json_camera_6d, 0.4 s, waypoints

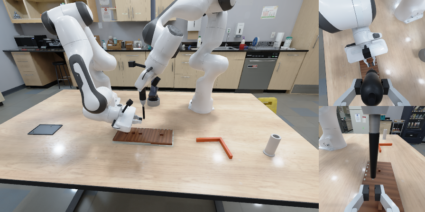R -105 76 797, 98 19 10, 0 46 -89, 9. L -80 -90 707, -50 69 53, 28 -45 85, 33. Camera 532, -1 -89 -46
{"right": {"position": [-0.105, 0.076, 0.797], "rotation": [0.219, -0.866, -0.449, 0.002, 0.460, -0.888], "gripper": 0.009}, "left": {"position": [-0.080, -0.090, 0.707], "rotation": [-0.819, -0.574, -0.028, 0.283, -0.446, 0.849], "gripper": 0.033}}

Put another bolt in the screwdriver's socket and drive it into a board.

{"right": {"position": [-0.202, 0.077, 0.805], "rotation": [0.404, -0.747, -0.528, -0.012, 0.573, -0.819], "gripper": 0.010}, "left": {"position": [-0.121, -0.078, 0.740], "rotation": [-0.776, -0.627, 0.073, 0.417, -0.423, 0.804], "gripper": 0.001}}
